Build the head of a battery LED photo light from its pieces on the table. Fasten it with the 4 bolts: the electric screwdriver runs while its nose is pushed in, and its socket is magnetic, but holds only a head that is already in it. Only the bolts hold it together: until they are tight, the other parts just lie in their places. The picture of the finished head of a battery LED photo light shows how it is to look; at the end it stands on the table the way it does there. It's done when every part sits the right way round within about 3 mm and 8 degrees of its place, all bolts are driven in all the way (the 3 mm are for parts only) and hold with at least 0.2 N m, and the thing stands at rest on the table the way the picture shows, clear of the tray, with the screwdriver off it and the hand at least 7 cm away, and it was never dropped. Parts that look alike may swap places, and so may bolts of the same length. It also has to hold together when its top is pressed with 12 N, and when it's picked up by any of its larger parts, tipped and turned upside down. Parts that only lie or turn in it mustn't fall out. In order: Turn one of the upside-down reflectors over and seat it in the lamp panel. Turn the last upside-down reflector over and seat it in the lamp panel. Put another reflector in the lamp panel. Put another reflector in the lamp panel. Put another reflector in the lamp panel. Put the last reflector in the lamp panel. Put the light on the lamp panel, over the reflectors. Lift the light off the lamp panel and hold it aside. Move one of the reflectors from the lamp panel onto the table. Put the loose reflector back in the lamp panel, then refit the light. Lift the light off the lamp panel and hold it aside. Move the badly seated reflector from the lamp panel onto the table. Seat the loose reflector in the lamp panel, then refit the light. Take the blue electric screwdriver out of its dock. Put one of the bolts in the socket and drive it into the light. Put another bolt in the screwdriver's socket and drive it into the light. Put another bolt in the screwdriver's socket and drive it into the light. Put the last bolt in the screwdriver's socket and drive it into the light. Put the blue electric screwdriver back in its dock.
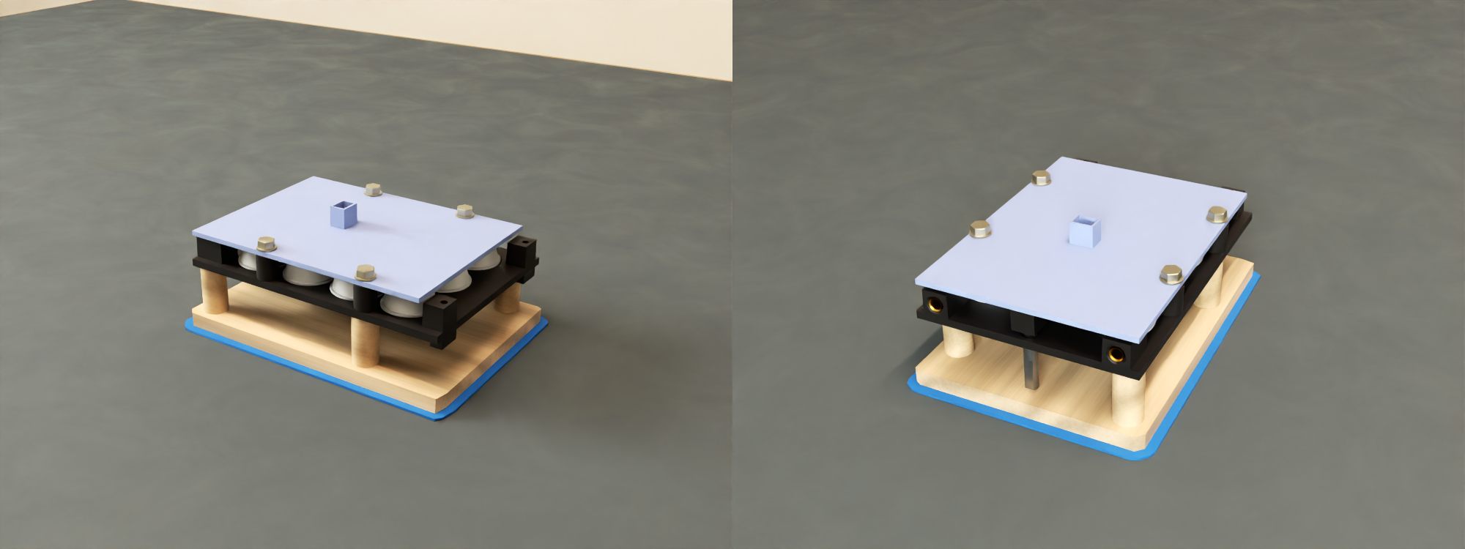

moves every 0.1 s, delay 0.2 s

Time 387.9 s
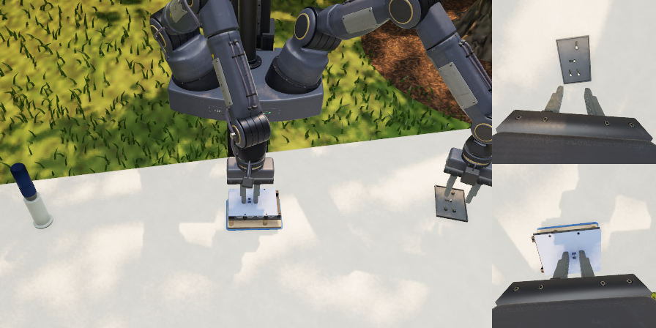C544 R500717442500600500400500499024e476598486 L630712440501600500590499456040e586603482

R499493501499500500500
R499486502
R504486508498500501500
R510492514498500502476
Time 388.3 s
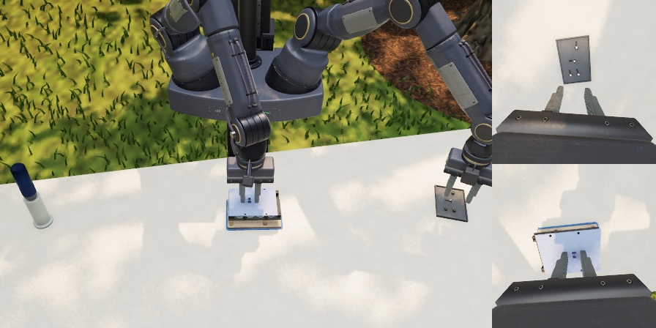C544 R500715442500600499400500499024e476597487 L630712440501600500590499456040e586603482

R514498516499500502500
R513503513499500502500
R508507508
R503511504
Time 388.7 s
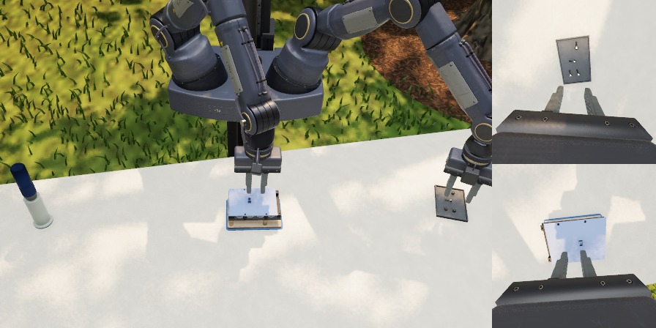C544 R504713447497600497400497499023e480594492 L630712440501600500590499456040e586603482

R499508501
R499503501
hold
hold
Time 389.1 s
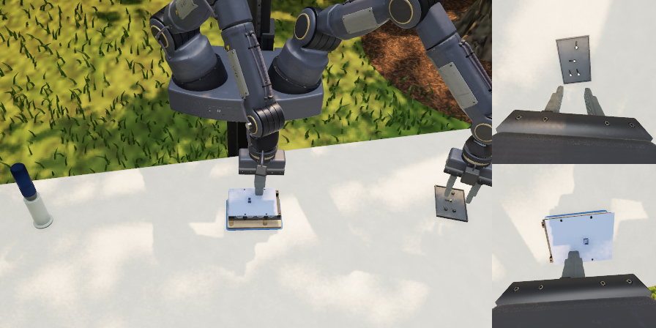C544 R506716448496600496400496499000e483596492 L630712439501600500590499456040e585603482

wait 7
R499500501
R499502500
hold
hold
hold
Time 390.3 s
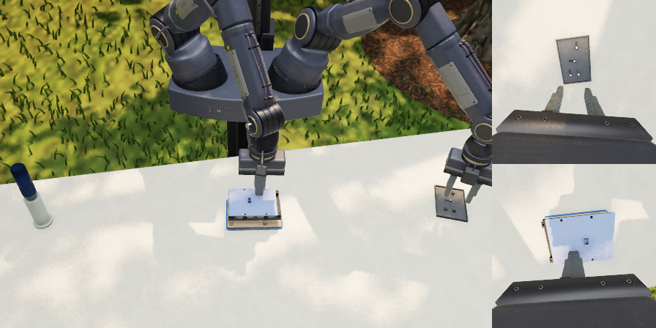C544 R506717448497600496400496499000e483596492 L630712440501600500590499456040e585603482

hold
hold
hold
hold
R499500501
R500501501
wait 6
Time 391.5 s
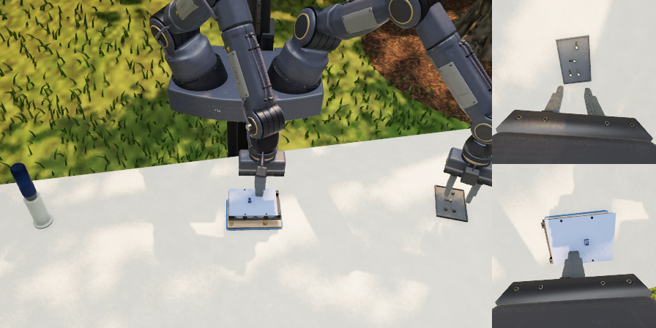C544 R506717448496600496400496499000e483597492 L630712440501600500590499456040e585603482

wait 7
R499500501
R500494501501500499500
R501487500501500498500
R498486495502500498500
R494490489502500498500
R489495480503500497500
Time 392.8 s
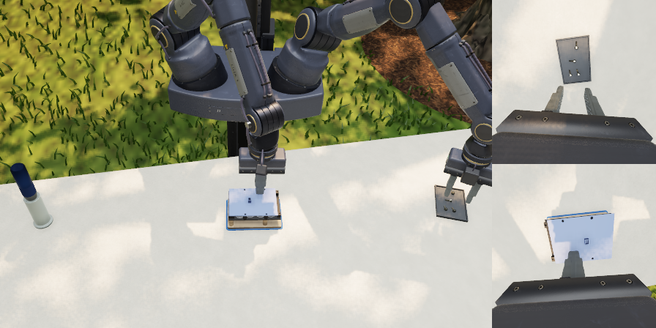C544 R506714448498600498400498499000e482595492 L630712440501600500590499456040e586603482

R486497475503500496500
R486501478503500497500
R491504485502500498500
R496507492
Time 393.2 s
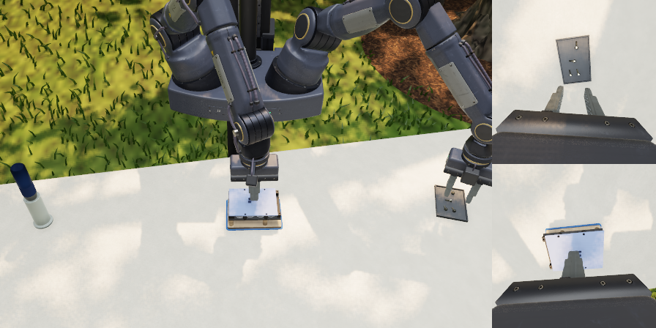C544 R502712438503600502400503499000e475597487 L630712439501600500590499456040e585603482

R498509496
R499507500
hold
hold
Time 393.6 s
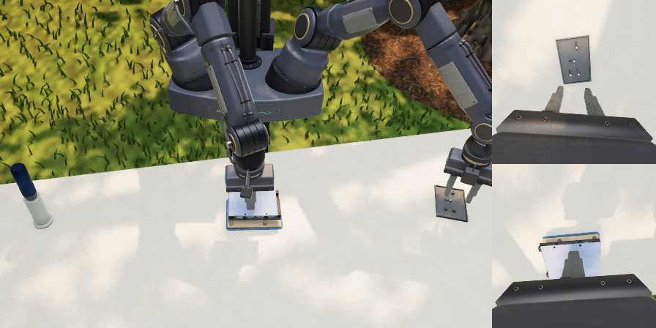C544 R500716435503600504400503499000e473601482 L630712440501600500590499456040e586603482

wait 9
R499502501
R499504500
hold
hold
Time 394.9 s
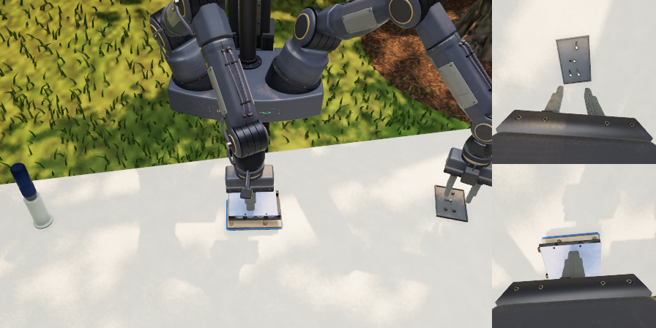C544 R500716435504600503400504499000e473601482 L630712440501600500590499456040e586603482

hold
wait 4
R500501501
hold
hold
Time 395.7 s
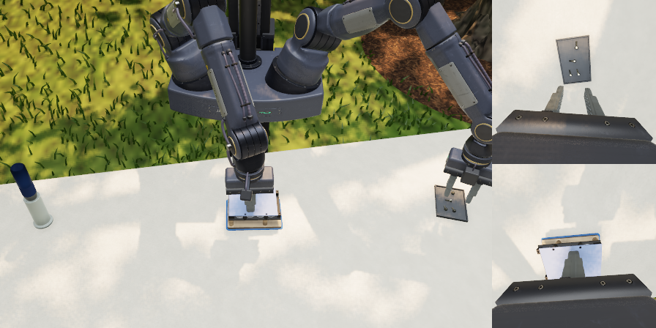C544 R500717435504600503400504499000e473602482 L630712440501600500590499456040e586603482

hold
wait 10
R499496500500500500500
R498488500500500502500
R502485500500500503500
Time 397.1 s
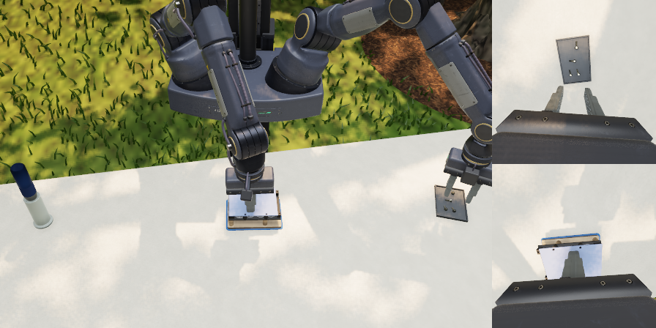C544 R500717435503600503400503499000e473602482 L630712440501600500590499456040e586603482

R511488501500500503500
R515495502500500503500
R514502502500500503500
R509507502500500502500
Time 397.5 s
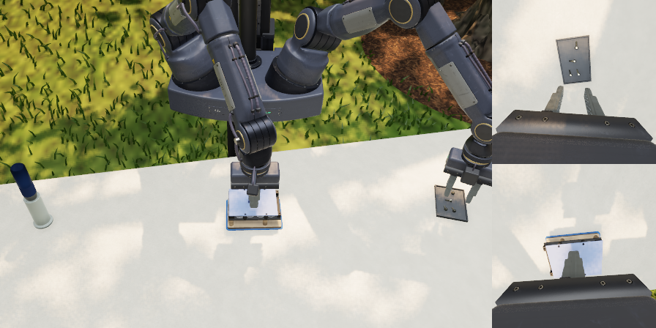C544 R503712435499600504400499499000e475601484 L630711440501600500590499456040e586603482

R504510501
R500509502
hold
hold
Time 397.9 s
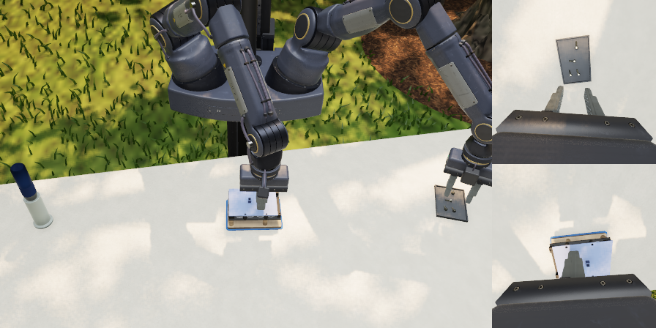C544 R506716435497600504400497499000e480604484 L630712440501600500590499456040e585603482

hold
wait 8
R500501500
R500502500
R499503501
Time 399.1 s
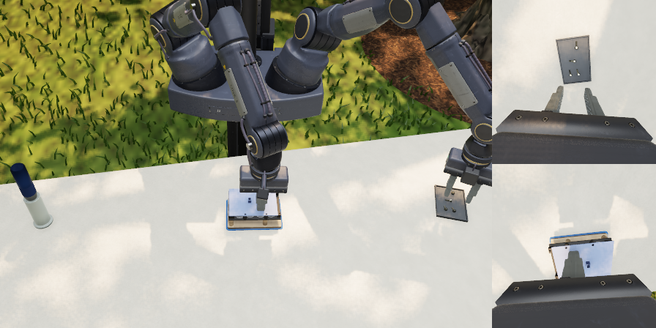C544 R506716435497600504400497499000e480604484 L630712440501600500590499456040e585603482

hold
hold
hold
hold
hold
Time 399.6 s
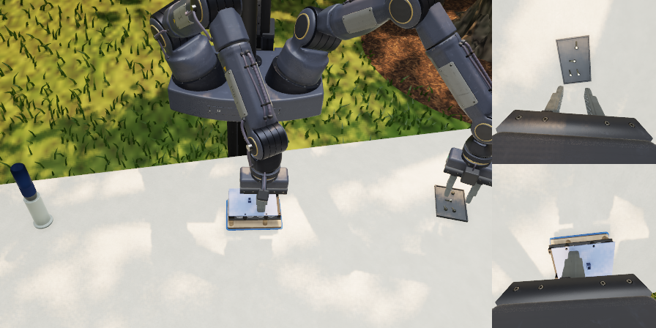C544 R506717435497600503400497499000e481605483 L630712440501600500590499456040e586603482

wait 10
R499494501499500500500
R499486502
R494485507498500498500
R486491513498500498524
R482497515498500498500
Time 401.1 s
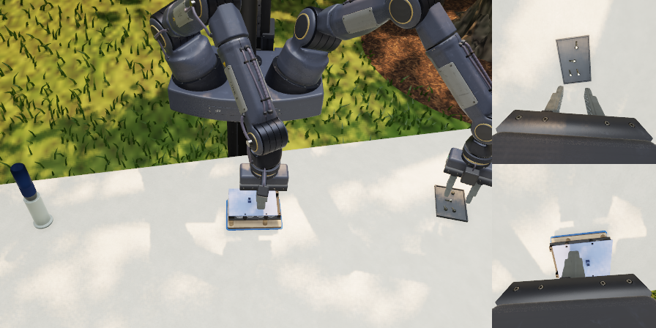C544 R506714435497600502400497499000e480603484 L630712440501600500590499456040e585603482

R485502513
R490507509
R495510505
R498509502
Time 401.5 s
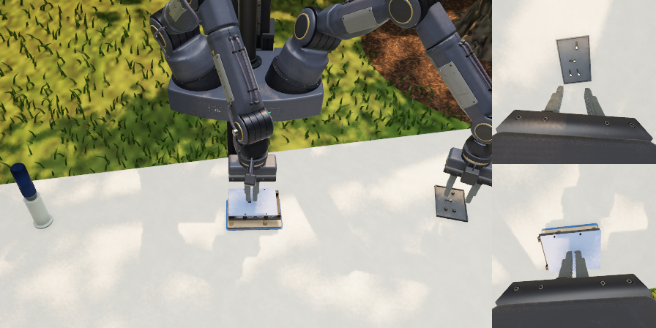C544 R500714441500600500400500499013e476597487 L630711440501600500590499456040e585603482

R499503501500500499500
hold
hold
hold
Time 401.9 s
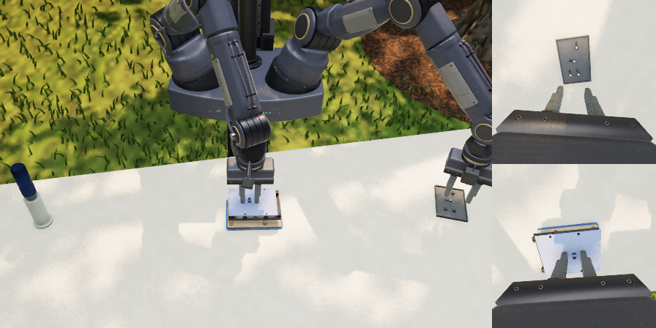C544 R499717441500600500400500499024e476598486 L630712440501600500590499456040e586603482

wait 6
R499500501499500500476
hold
hold
hold
hold
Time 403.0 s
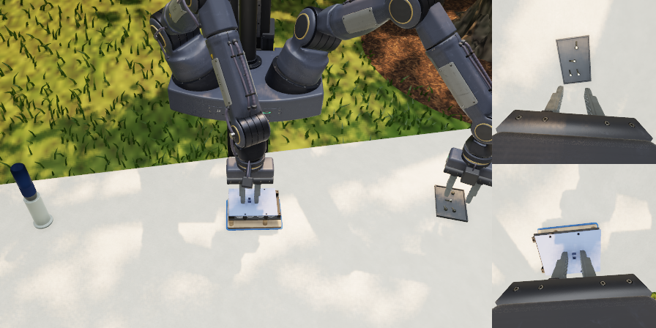C544 R500717441500600499400500499016e476598486 L630712440501600500590499456040e586603482

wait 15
R499498501
R499496501
R500492501
R500488501
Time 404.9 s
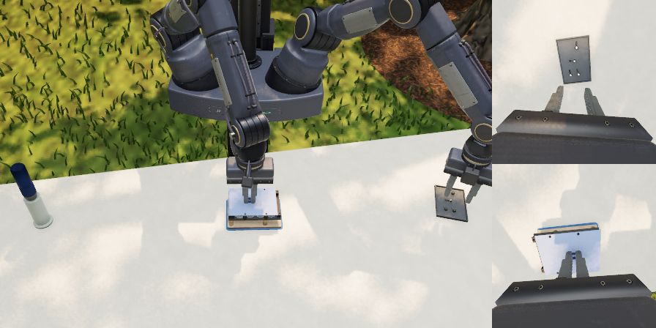C544 R499716441500600500400500499007e476598486 L630712440501600500590499456040e586603482

R500485501
R499484501
R498478501
R495473501
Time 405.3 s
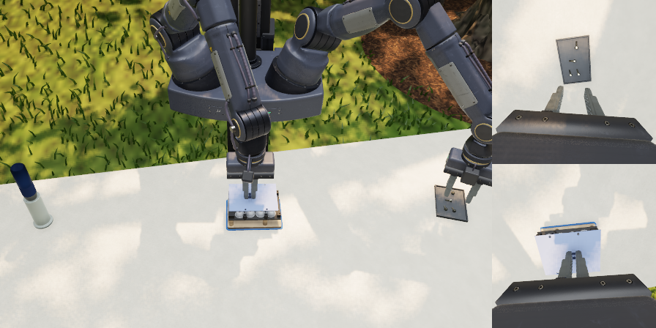C544 R500711441500600499400500499007e475595488 L630712440501600500590499456040e586603482

R484474501
R472480502
R460488502
R451495502
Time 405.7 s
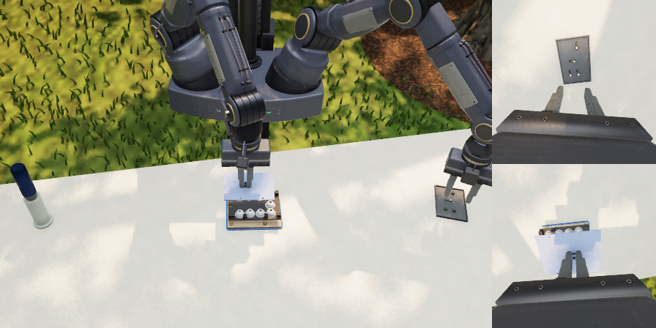C544 R495701442500600499400500499007e470589492 L630712440501600500590499456040e586603482

R447499503
R445501504
R447501504
R445501504
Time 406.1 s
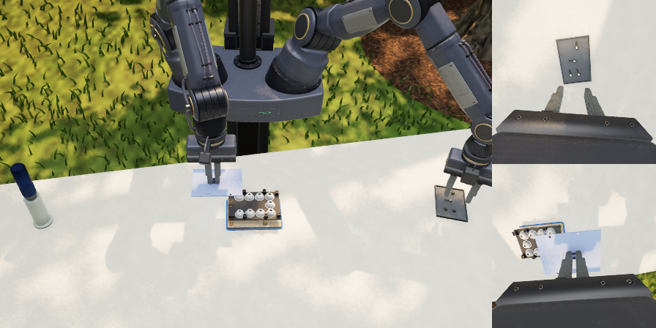C544 R475699442501600499400501499007e458585494 L630712440501600500590499456040e586603482

R446501505
R448501505
R457500504
R466499503
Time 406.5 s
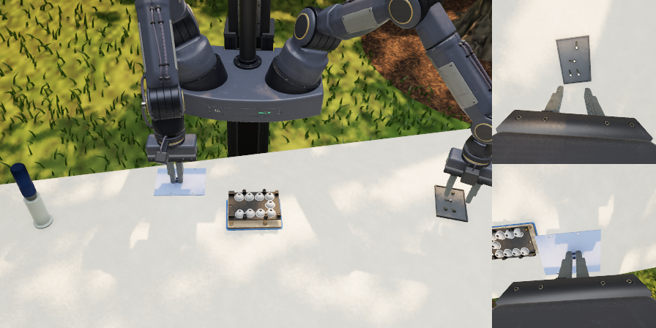C544 R452700444501600499400501499007e445583495 L630712440501600500590499456040e586603482

R480499502
R490499501
hold
hold
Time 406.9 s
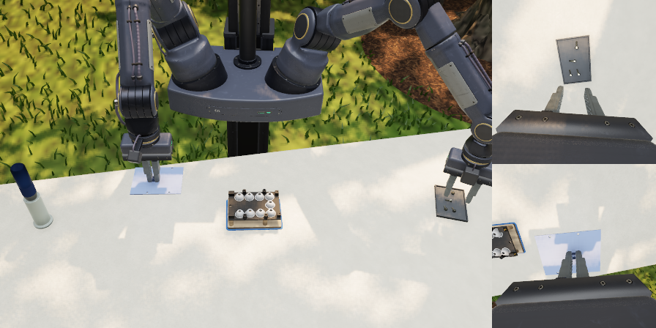C544 R440700444500600499400500499007e437583496 L630711440501600500590499456040e586603482

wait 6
R499499501
L500491501
L501480501
L495475502499503500500
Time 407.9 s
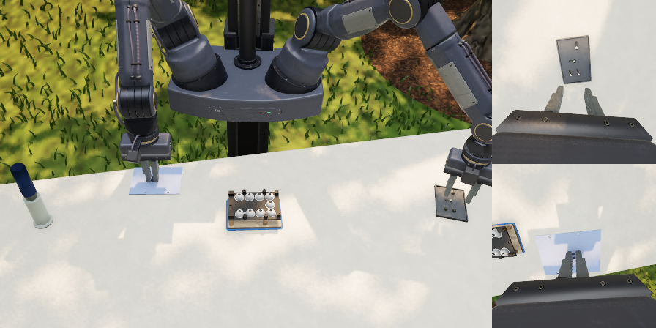C544 R440700444500600499400500499007e437583496 L630711440501600500590500456040e586603482

L485477503499506500496
L470485503500509500500
L457495503501510500500
L449502504500511500506
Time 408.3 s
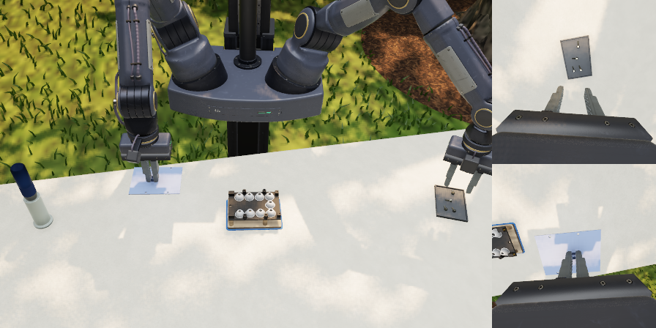C544 R440700444500600499400500499007e436583496 L626702440501600499587499451040e583597486

L448504504500511500506e478487502
L445503504500511501506
L446501505500511500506
L446501505500511500506
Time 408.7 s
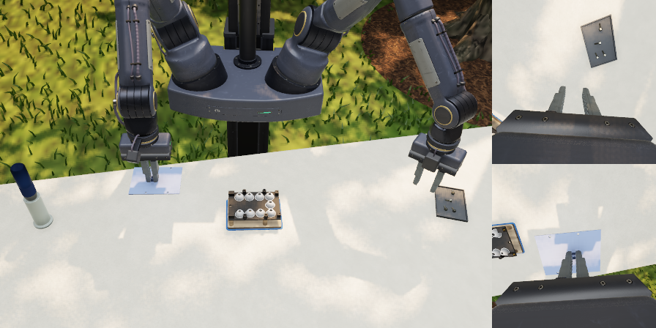C544 R440700444500600499400500499007e436583496 L604703441501600499578499437032e575590488

L447502503500511500508
L447503503500511501500
L445503505500511501500e474496499
L444502506500511500500
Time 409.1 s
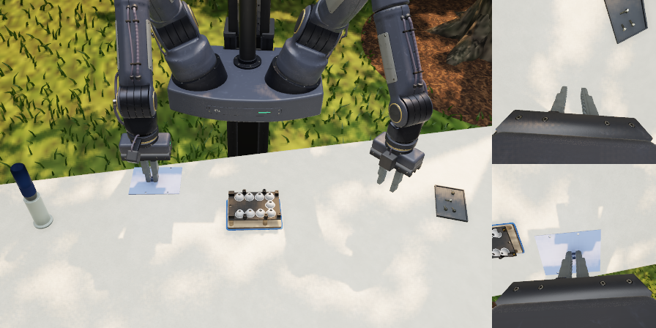C544 R440700444500600499400500499007e437582496 L581704442500600499566499425026e566585490

L445501506500511500500
L446500504500511500500
L447501503500511500500
L446502504500511500500
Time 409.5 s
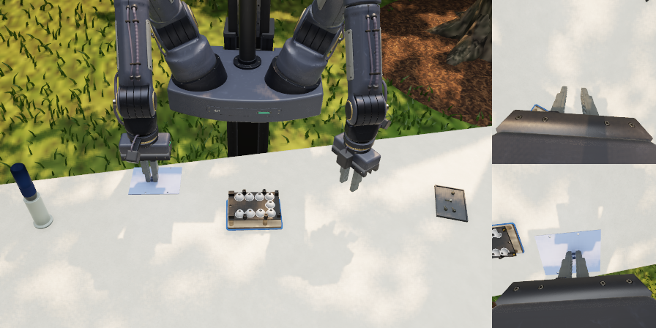C544 R440700444500600499400500499007e436583496 L558705444500600499553499415026e555583490

L445502505500511501500
L445503505500511501500
L445504504500511500500
L447502504500511500500
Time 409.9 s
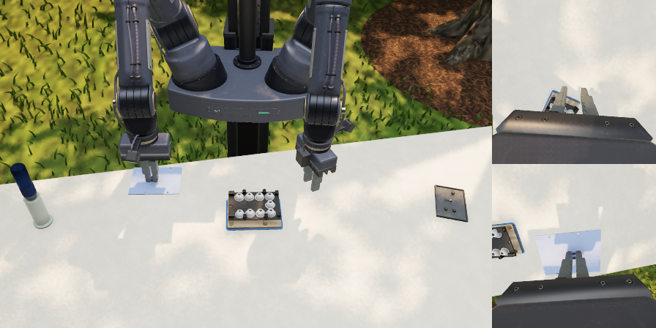C544 R440700444500600499400500499007e436583496 L535706445500600499539499408026e544583490

L447500503500511500500e469506501
L446499503500511501500
L445500504500511501500
L454505504500511500500
